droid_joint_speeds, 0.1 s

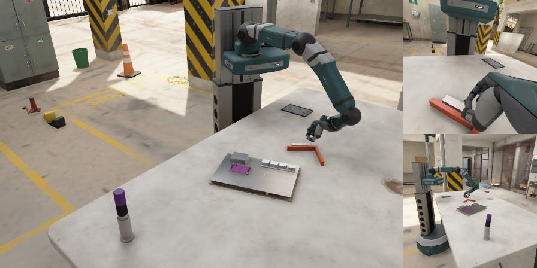R joints -19 82 55 90 -135, 494 110 42, -15 -50 -85, -96 27 0, 0, tips 18 39 106, 19 51 108, 7 44 68. Torso joints 716. Base. Camera 1656 -681 815, -85 22 -48, 27 96 -4

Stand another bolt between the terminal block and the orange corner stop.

[0.13, 0.17, -0.15, -0.02, -0.01, 1.00, 0.000, 0.000, 0.000, 0.000, 0.000, 0.000, 0.000, 0.000, 0.000, 0.000, 0.000, 0.000, 0.00]
